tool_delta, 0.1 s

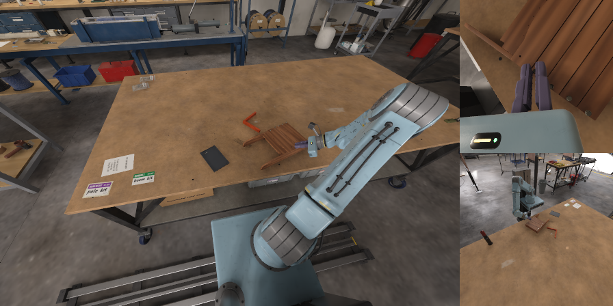R 347 598 510, -78 56 26, 32 0 95, 6. Base. Camera 675, 0 79 61, 100 0 0

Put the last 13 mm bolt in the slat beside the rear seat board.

R500500501500509500494 B500500500
